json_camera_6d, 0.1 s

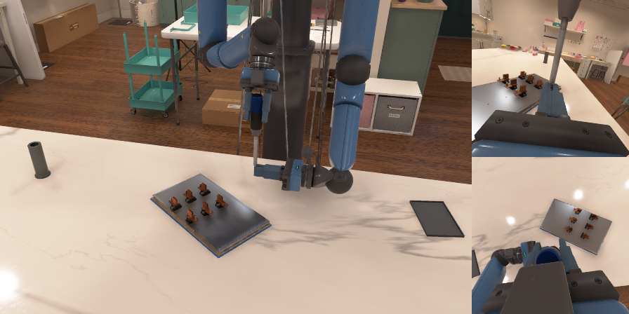R 52 -104 1096, -11 99 1, -97 -11 21, 35. L 64 38 1194, -97 -12 20, 23 -51 83, 3. Camera 747, 0 -85 -52
{"right": {"position": [0.052, -0.104, 1.096], "rotation": [-0.213, -0.014, -0.977, -0.971, -0.109, 0.213], "gripper": 0.035}, "left": {"position": [0.064, 0.038, 1.194], "rotation": [-0.003, -0.854, -0.520, 0.228, -0.507, 0.832], "gripper": 0.003}}

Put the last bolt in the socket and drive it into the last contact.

{"right": {"position": [0.052, -0.107, 1.096], "rotation": [-0.213, -0.014, -0.977, -0.971, -0.110, 0.214], "gripper": 0.000}, "left": {"position": [0.065, 0.038, 1.194], "rotation": [-0.002, -0.853, -0.522, 0.228, -0.509, 0.830], "gripper": 0.006}}
